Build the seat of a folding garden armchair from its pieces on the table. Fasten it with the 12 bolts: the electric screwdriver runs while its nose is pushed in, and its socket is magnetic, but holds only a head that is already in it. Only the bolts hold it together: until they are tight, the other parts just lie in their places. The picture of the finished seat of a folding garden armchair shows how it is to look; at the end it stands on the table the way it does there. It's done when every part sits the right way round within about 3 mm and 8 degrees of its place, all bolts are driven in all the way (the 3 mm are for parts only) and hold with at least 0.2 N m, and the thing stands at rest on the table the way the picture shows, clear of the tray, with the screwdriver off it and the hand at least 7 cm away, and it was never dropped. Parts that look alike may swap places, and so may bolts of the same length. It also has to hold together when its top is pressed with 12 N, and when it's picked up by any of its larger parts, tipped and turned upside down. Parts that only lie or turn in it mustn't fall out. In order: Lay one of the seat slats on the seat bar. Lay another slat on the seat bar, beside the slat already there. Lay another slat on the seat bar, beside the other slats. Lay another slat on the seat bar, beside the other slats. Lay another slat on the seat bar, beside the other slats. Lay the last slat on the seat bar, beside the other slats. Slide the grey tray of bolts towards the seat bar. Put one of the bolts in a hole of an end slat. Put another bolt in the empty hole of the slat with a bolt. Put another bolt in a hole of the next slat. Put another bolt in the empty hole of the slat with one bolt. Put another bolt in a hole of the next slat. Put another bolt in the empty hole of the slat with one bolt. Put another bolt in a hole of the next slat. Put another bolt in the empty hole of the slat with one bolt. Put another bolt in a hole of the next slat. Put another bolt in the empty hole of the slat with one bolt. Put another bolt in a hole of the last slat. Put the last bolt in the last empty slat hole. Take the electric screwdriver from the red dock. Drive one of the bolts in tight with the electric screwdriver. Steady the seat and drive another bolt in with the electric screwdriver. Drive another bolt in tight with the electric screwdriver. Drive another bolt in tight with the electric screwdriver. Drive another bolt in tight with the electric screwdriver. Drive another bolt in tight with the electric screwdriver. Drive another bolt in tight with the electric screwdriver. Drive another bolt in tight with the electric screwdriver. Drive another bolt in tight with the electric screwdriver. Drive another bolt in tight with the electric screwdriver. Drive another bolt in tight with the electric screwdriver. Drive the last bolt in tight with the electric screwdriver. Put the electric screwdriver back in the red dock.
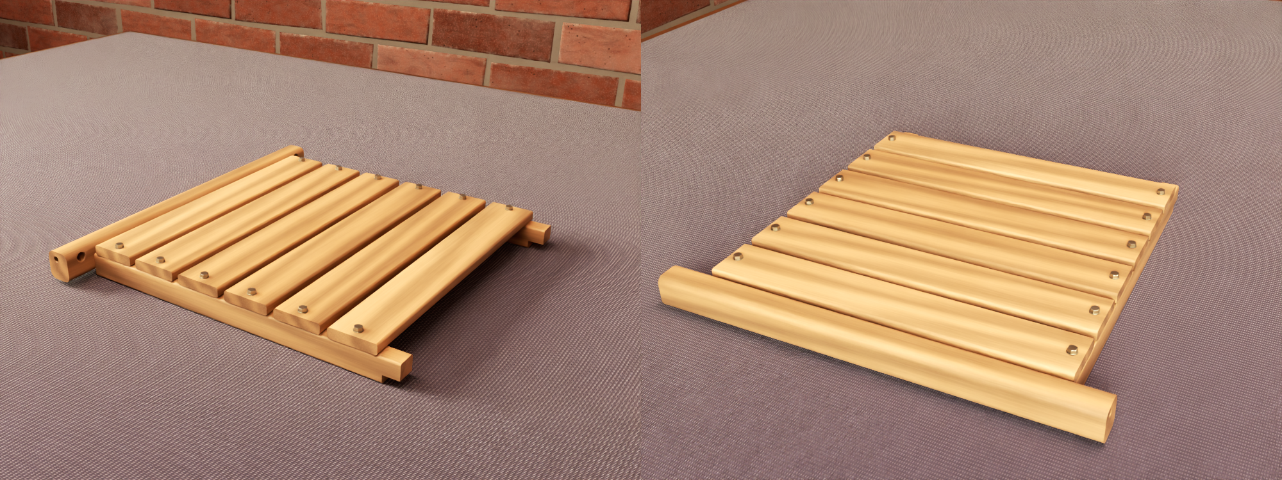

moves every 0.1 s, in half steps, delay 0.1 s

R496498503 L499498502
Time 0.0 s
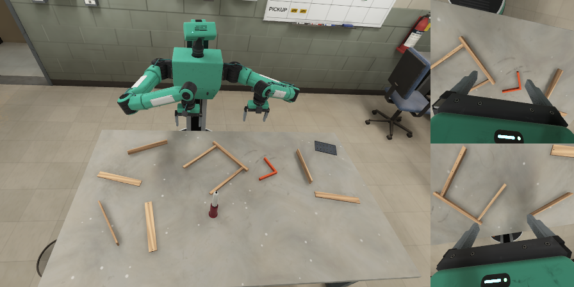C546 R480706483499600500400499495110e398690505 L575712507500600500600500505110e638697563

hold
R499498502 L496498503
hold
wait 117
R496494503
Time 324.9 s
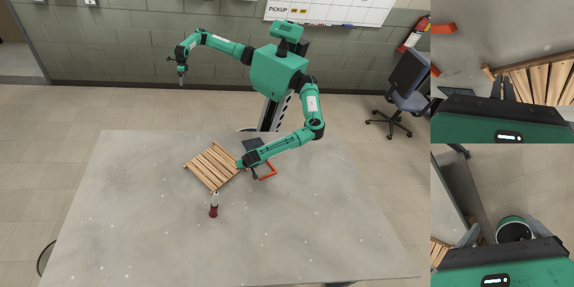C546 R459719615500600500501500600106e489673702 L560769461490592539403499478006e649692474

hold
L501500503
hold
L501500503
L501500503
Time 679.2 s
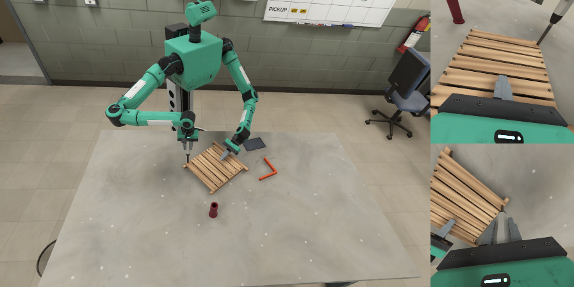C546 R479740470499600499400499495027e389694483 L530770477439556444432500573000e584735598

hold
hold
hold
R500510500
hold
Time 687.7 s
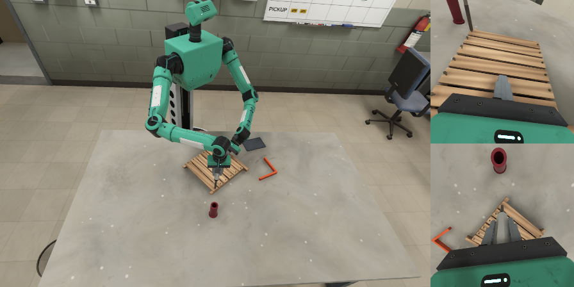C546 R520738426500600500400500495027e441698471 L530770477439556444432500573000e584734599

R499506502
hold
hold
R501506503
hold
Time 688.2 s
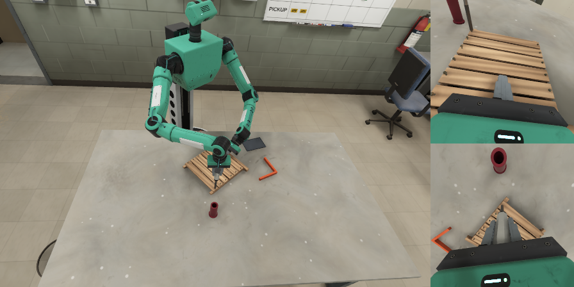C546 R520738426500600500400500495027e441698471 L530770477439556444432500573000e584734599

hold
R500506500
hold
R499508502
hold
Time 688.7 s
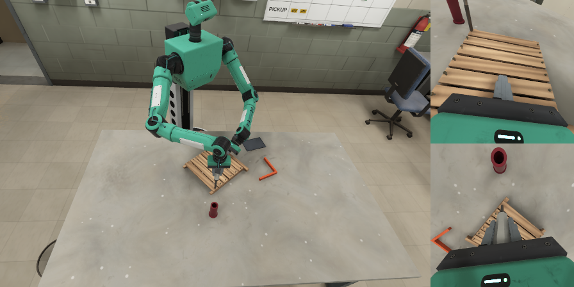C546 R520738426500600500400500495027e441698471 L530770477439556444432500573000e584734599

R499506502
hold
hold
hold
R501508503
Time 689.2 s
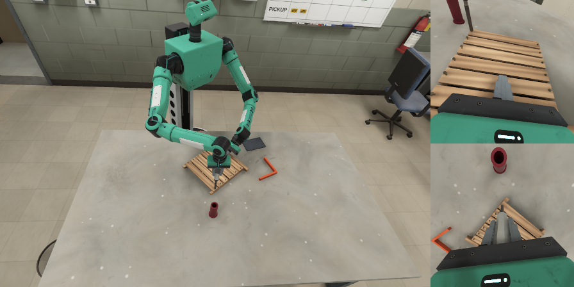C546 R520738426500600500400500495027e441698471 L530770477439556444432500573000e584734599

hold
hold
hold
hold
hold
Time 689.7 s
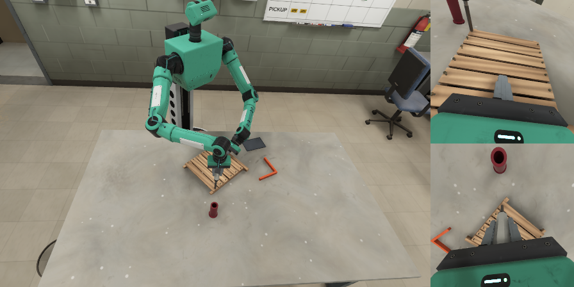C546 R520738426500600500400500495027e441698471 L530770477439556444432500573000e584734599

hold
hold
hold
hold
R499506502
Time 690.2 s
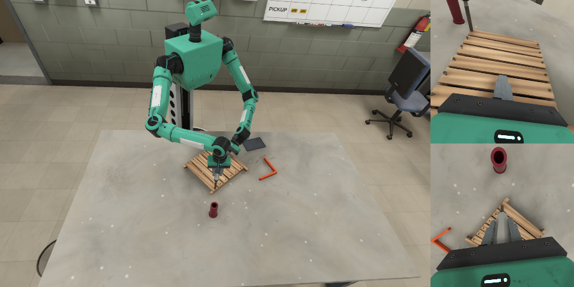C546 R520738426500600500400500495027e441698471 L530770477439556444432500573000e584734599

hold
hold
hold
R499508502
hold
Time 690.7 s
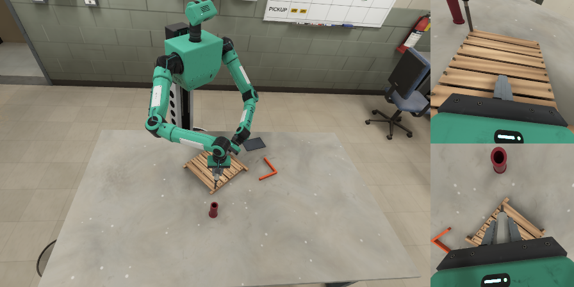C546 R520738426500600500400500495027e441698471 L530770477439556444432500573000e584734599

hold
hold
hold
hold
hold
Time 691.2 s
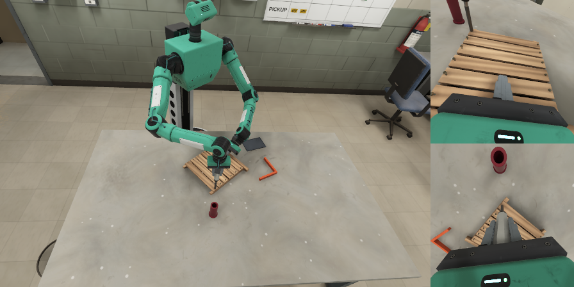C546 R520739426500600500400500495027e440698471 L530770477439556444432500573000e584734599

R501508503
hold
hold
hold
hold
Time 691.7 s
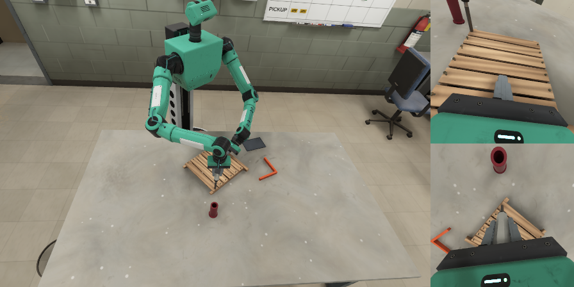C546 R520739426500600500400500495027e441698471 L530770477439556444432500573000e584734599

Re496478494
hold
R499506502
R499510502
R500510500
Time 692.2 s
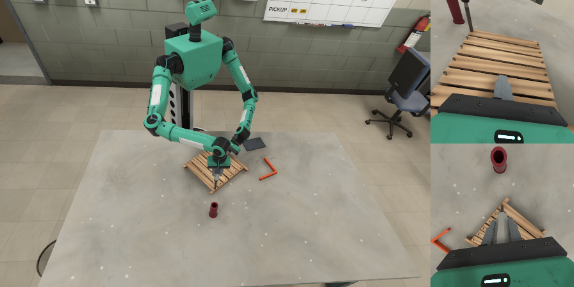C546 R520739426500600500400500495027e439695470 L530770477439556444432500573000e584734599

hold
R501510503
hold
hold
R499510502
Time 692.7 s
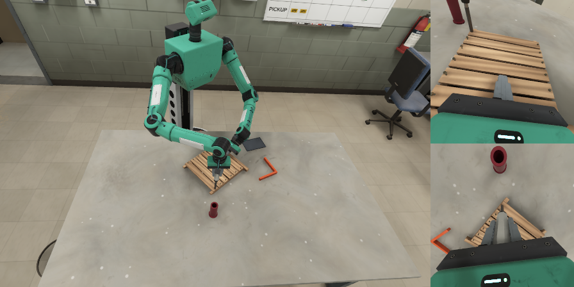C546 R520739426500600500400500495027e440695470 L530770477439556444432500573000e584734599

hold
hold
R502510501
R502512501
hold
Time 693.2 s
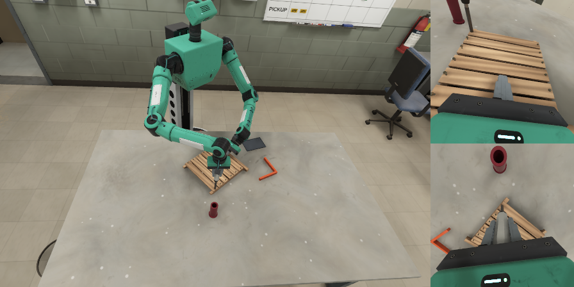C546 R520740426500600500400500495027e440695470 L530770477439556444432500573000e584734599

R499510502
hold
hold
R501512503
hold
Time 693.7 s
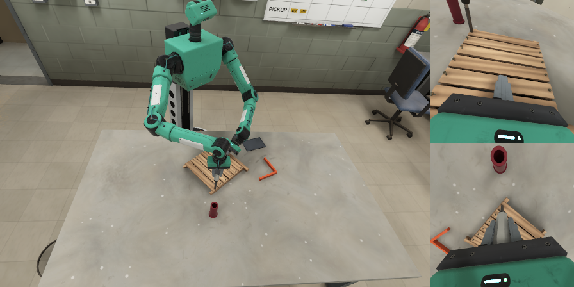C546 R520740426500600500400500495027e440695470 L530770477439556444432500573000e584734599

hold
hold
hold
hold
hold
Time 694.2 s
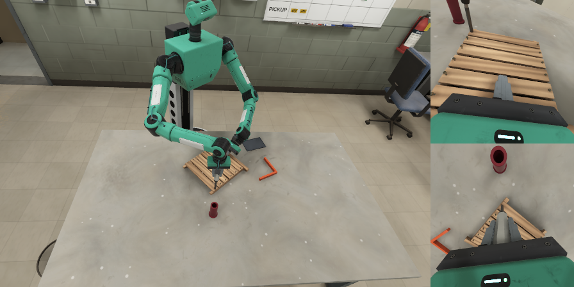C546 R520740426500600500400500495027e440695470 L530770477439556444432500573000e584734598

hold
R499510502
hold
R499512502
hold
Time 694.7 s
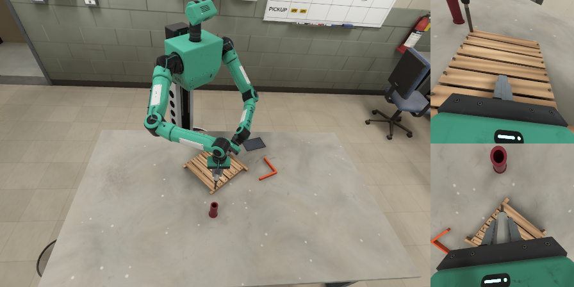C546 R520740426500600500400500495027e439695470 L530770477439556444432500573000e584734599

hold
hold
hold
hold
hold
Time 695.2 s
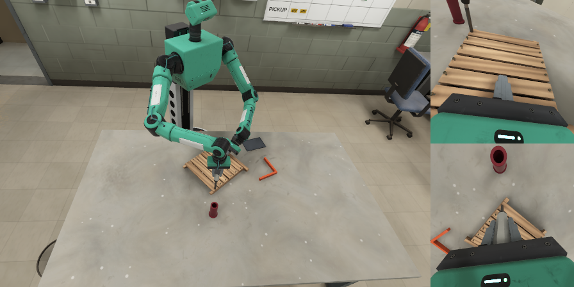C546 R520740426500600500400500495027e439695470 L530770477439556444432500573000e584734598

hold
hold
hold
hold
hold
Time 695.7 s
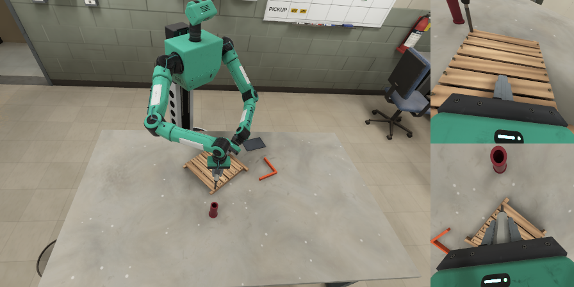C546 R520740426500600500400500495027e439695470 L530770477439556444432500573000e584734598

hold
hold
hold
hold
hold
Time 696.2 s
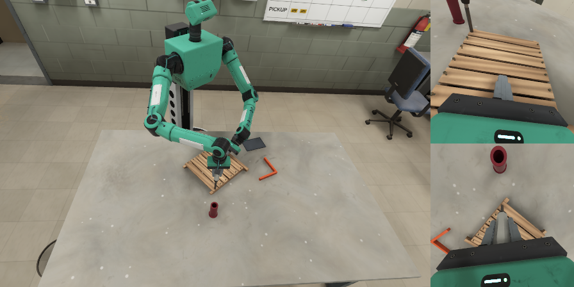C546 R520740426500600500400500495027e439695470 L530770477439556444432500573000e584734598

hold
hold
hold
hold
hold
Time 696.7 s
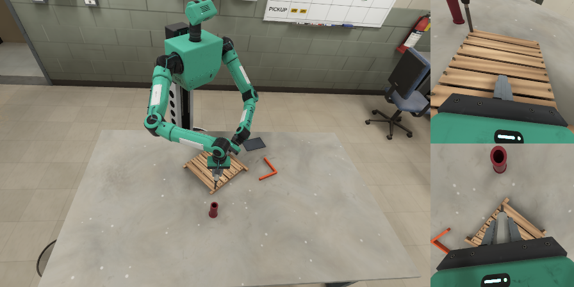C546 R520740426500600500400500495027e439695470 L530770477439556444432500573000e584734598

hold
hold
hold
hold
hold
